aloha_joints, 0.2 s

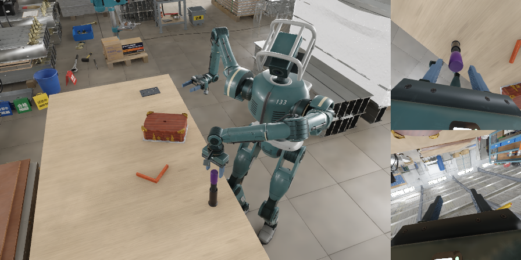R joints 37 137 -135 117 68 91 9, 88 -547 292, 99 -17 0, 17 99 0, 67. L joints 113 1 -118 77 -60 72 -115, 478 -36 242, 0 0 -100, 0 -100 0, 62. Torso joints 406. Base. Camera 1149 453 1185, -57 -51 -65, -65 76 -2
[1.978, 0.023, -2.052, 1.340, -1.039, 1.248, -2.014, 0.57, 0.646, 2.390, -2.362, 2.039, 1.188, 1.596, 0.157, 0.61, 0.406, 0.000, 0.000, 0.000]

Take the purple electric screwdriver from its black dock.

[1.928, 0.001, -2.107, 1.340, -1.064, 1.174, -2.004, 0.57, 0.642, 2.394, -2.359, 2.042, 1.188, 1.596, 0.160, 0.61, 0.404, 0.000, 0.000, 0.000]
